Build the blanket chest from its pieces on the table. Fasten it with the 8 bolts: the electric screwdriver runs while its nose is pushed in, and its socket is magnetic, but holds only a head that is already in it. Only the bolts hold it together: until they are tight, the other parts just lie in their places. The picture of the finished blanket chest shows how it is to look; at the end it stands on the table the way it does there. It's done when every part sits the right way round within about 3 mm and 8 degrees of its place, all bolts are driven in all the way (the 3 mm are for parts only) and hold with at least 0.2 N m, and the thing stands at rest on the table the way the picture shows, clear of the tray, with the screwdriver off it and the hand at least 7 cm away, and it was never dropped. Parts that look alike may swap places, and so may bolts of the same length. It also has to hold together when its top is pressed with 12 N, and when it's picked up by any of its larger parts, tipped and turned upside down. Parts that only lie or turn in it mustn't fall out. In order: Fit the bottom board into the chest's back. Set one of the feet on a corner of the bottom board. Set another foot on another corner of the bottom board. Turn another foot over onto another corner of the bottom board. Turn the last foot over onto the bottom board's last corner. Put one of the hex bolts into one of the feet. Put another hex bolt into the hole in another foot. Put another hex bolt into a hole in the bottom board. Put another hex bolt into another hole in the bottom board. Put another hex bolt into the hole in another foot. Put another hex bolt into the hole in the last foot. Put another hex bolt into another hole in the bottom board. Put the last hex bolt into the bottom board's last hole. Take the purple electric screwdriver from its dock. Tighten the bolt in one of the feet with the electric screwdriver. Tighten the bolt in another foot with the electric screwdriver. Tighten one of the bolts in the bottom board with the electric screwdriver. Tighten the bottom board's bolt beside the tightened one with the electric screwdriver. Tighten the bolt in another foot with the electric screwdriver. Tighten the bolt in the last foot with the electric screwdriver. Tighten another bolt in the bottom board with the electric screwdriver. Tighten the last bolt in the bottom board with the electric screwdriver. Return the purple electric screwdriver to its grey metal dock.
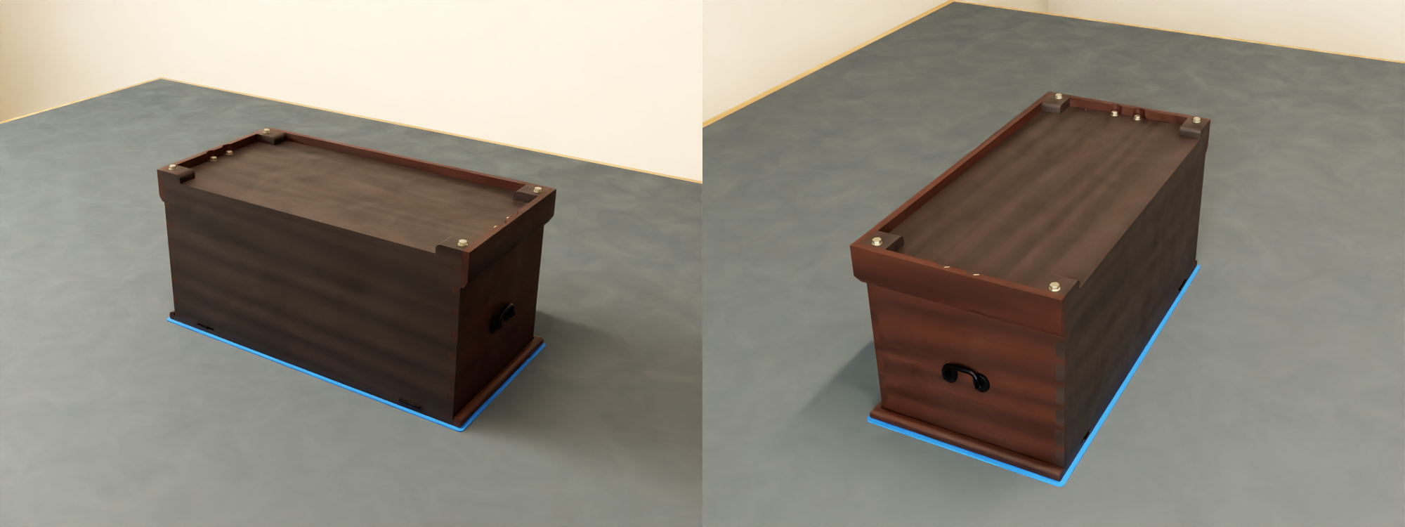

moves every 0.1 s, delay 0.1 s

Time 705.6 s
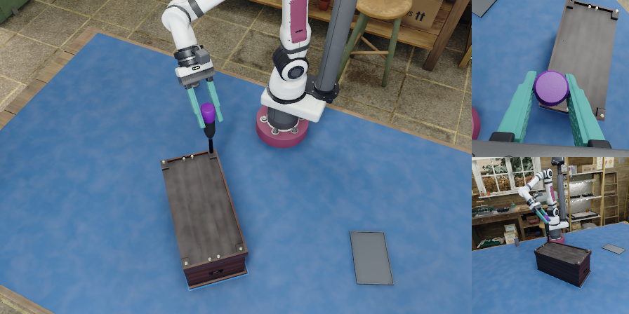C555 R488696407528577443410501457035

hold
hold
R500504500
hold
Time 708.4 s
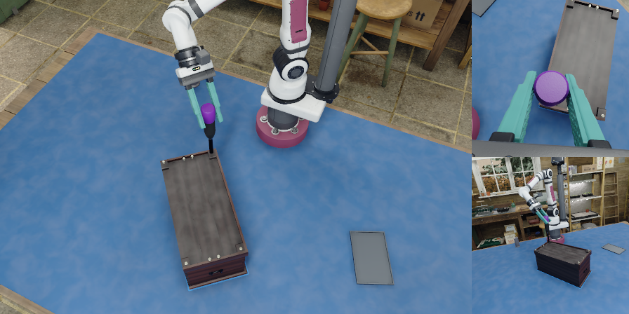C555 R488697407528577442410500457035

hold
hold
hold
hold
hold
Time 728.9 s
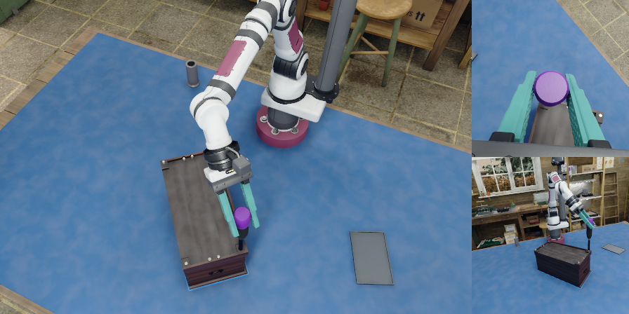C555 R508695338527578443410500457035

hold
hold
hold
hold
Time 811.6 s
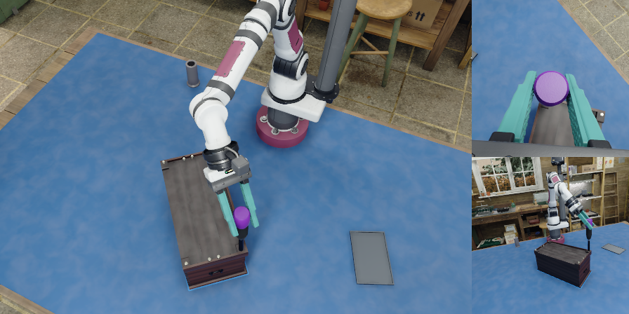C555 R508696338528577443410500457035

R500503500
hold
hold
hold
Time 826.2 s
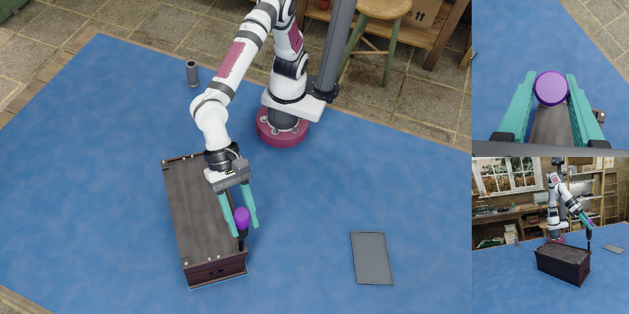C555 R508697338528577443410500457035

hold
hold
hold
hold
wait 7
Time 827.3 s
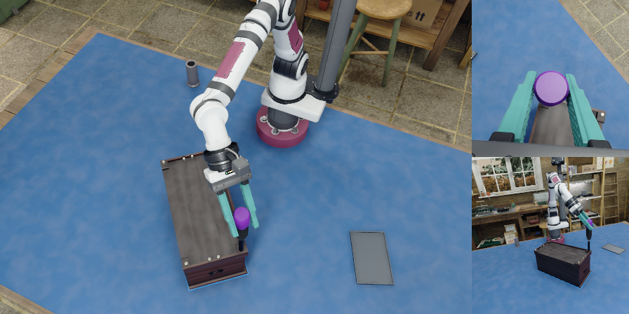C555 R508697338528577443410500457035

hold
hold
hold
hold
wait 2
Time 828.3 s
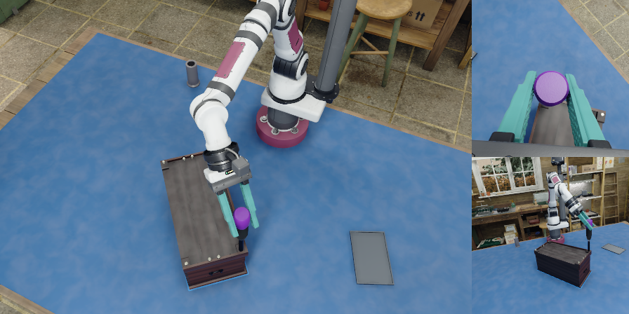C555 R508697338528577443410500457035

hold
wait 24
R500497500
R500486500
R493483497
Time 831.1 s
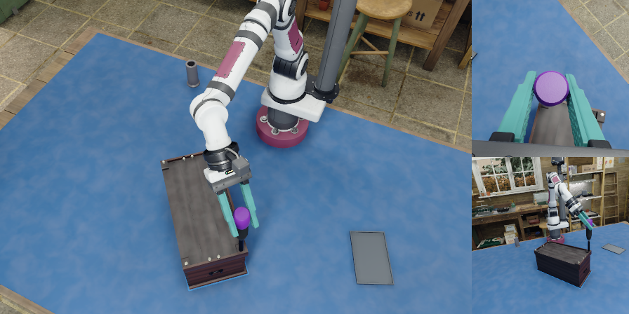C555 R508696338528577443410500457035

R480487494
R473496492
R475501492
R481504494
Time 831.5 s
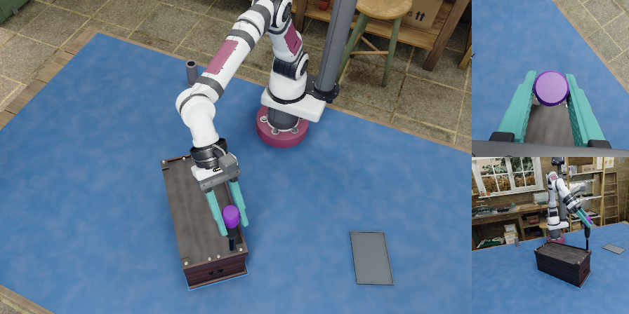C555 R500692336528578444410501457035

R488507496
R494506498
hold
hold
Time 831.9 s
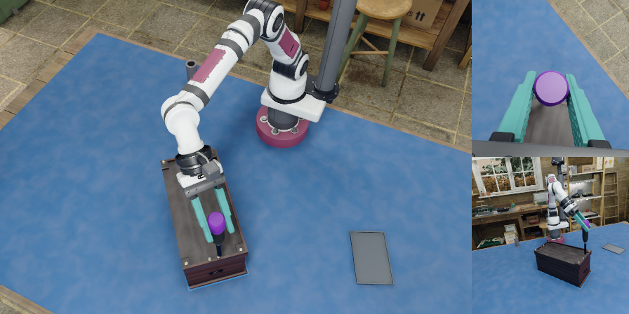C555 R495694334527577443410500457035

hold
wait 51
R499501500
R498502500
R499502500
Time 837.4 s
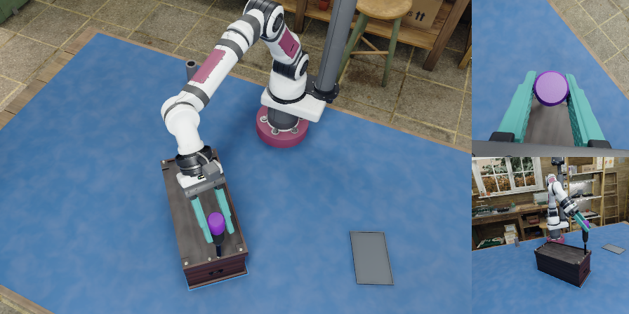C555 R495695334527577443410500457035

R500502500
hold
R500501500
hold
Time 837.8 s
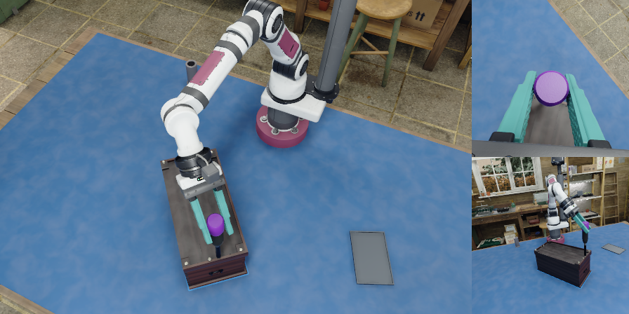C555 R495696334527577443410500457035

hold
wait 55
R500499501
hold
R500500501
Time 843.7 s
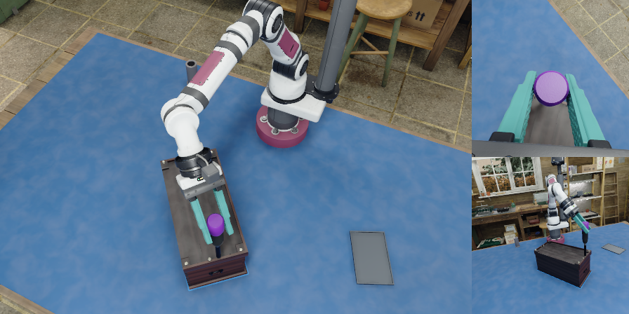C555 R495696334527577443410500457035

R500501500
hold
R500501500
R500501500
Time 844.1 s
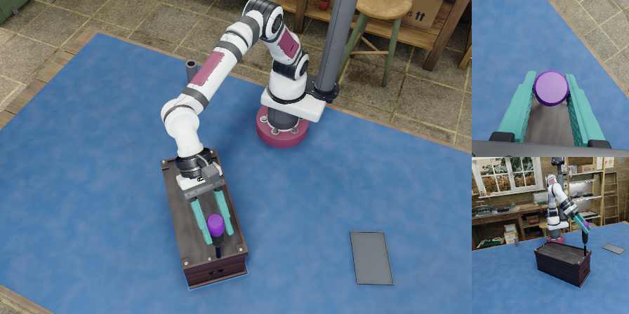C555 R495696334527577443410500457035

R499502500
hold
hold
hold
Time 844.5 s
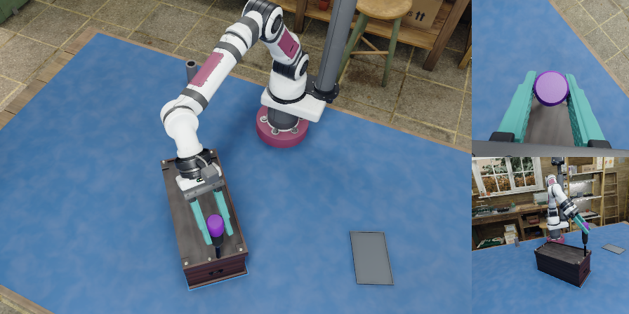C555 R495697334528577443410500457035

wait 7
R500501500
R500502500
R499504500
R499505500
R500505500
R500504500
hold
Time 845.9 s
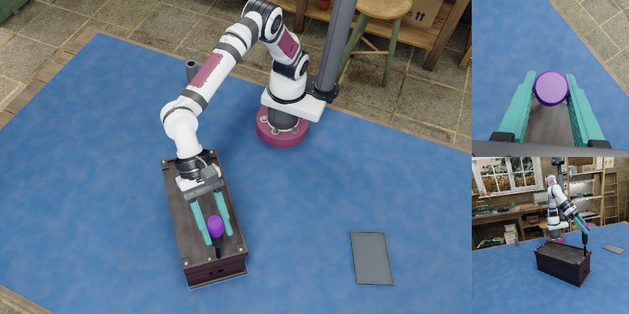C555 R495698334528577443410501457035

hold
hold
hold
hold
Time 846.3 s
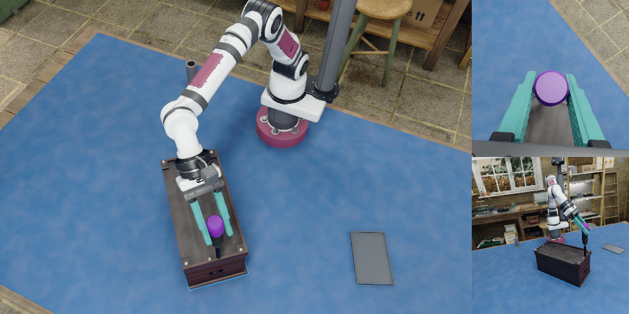C555 R495698334528577443410501457035

R499504500
hold
hold
hold
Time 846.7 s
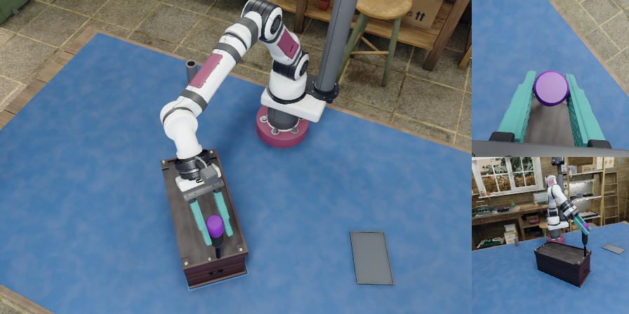C555 R495698334528577443410501457035

R500504500
hold
hold
hold
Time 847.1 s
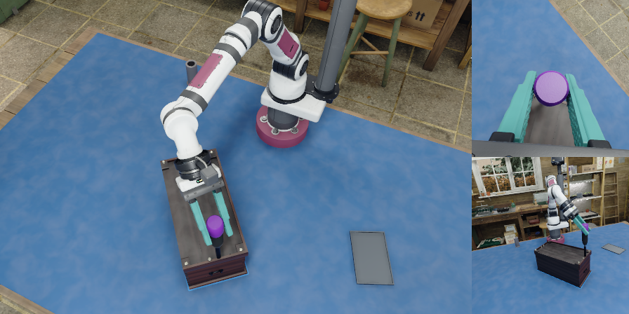C555 R495698334528577443410501457035

hold
hold
hold
hold
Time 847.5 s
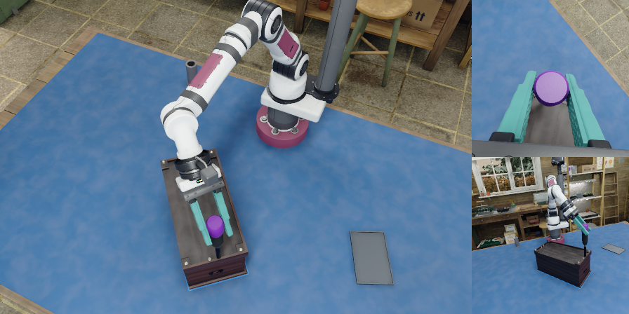C555 R495698334528577443410501457035

R500504500
hold
hold
hold
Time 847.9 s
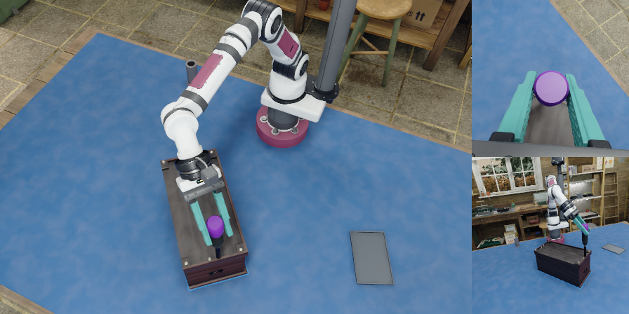C555 R495698334528577443410501457035

hold
hold
hold
R500504500
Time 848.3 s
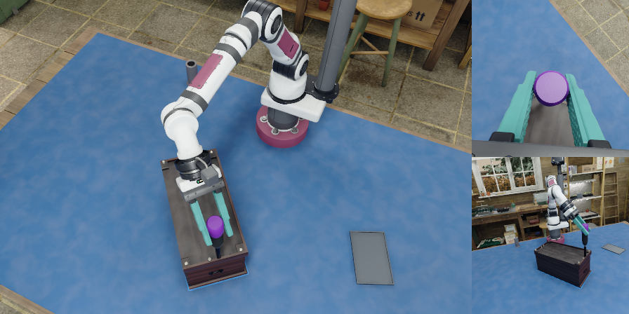C555 R495698334528577443410501457035

hold
hold
hold
hold
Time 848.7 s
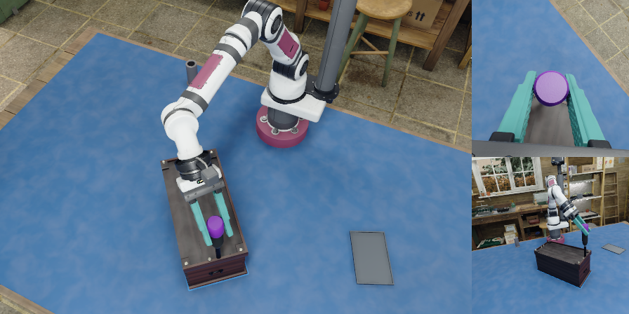C555 R495699334528577443410500457035

hold
hold
R500504500
hold
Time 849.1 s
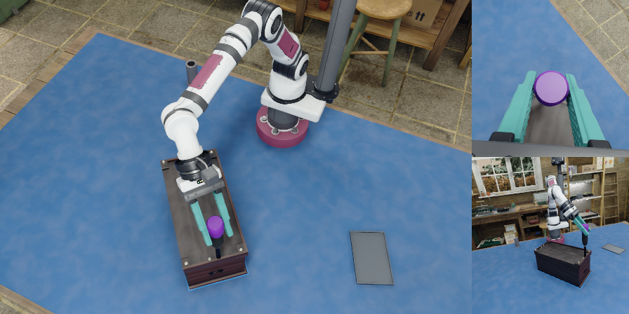C555 R495699334528577443410500457035

hold
hold
hold
hold
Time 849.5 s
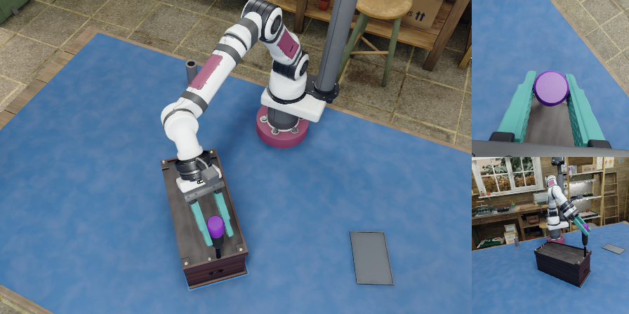C555 R495699334528577443410500456035

hold
hold
hold
hold
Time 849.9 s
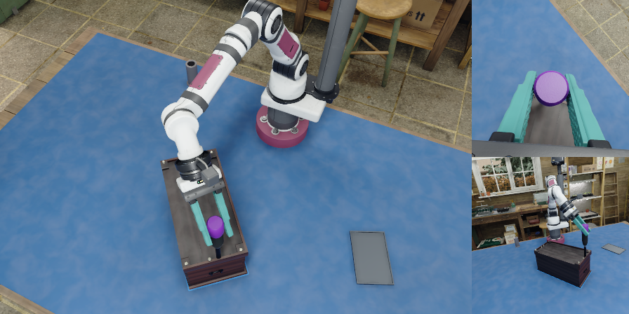C555 R495699334528577443410500457035

hold
hold
hold
hold
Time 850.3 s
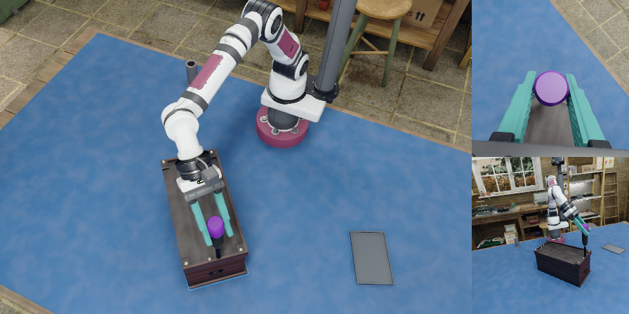C555 R495699334528577443410500457035

hold
hold
hold
hold
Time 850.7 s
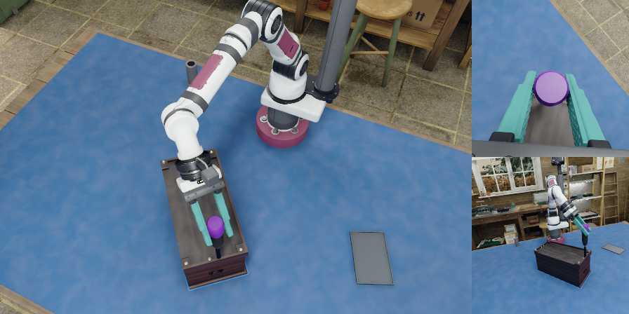C555 R495699334528577443410500457035

hold
hold
hold
hold
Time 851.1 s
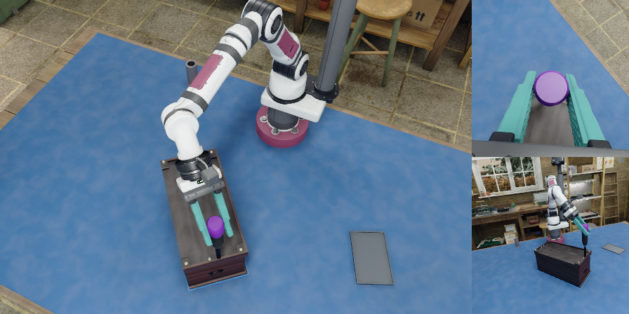C555 R495699334528577443410500457035

hold
hold
hold
hold
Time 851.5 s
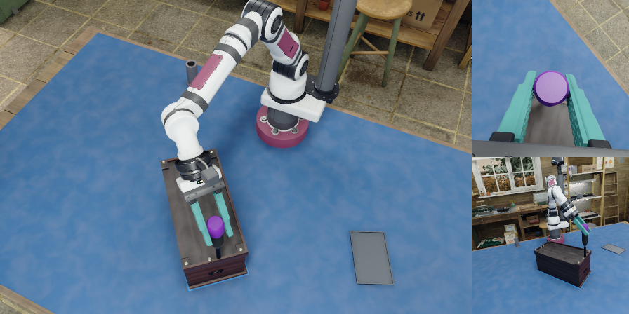C555 R495699334528577443410500457035

hold
hold
hold
hold
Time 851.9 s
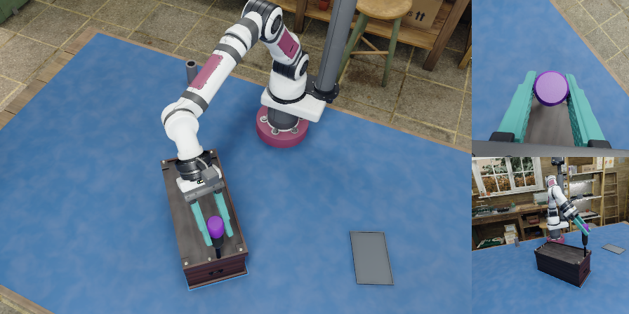C555 R495699334528577443410500457035

hold
hold
hold
hold
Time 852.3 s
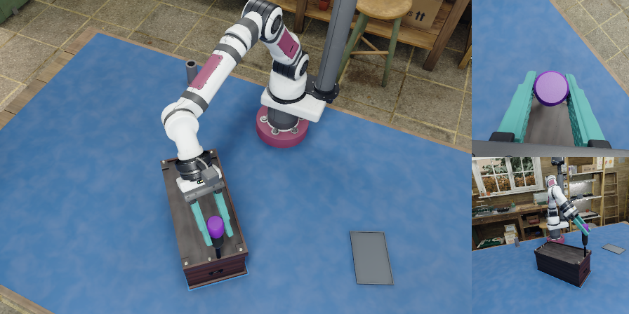C555 R495699334528577443410500457035

hold
hold
R500496500
R500487501
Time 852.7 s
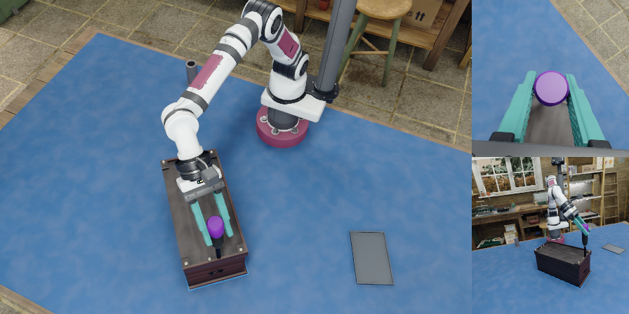C555 R495699334528577443410500457035

R498482500
R494479498
R490488497
R487499496
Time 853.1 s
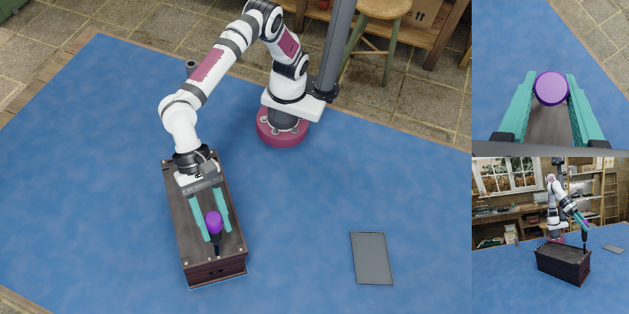C555 R493691334527578443410500457035

R490506497
R495507498
R498505499
hold
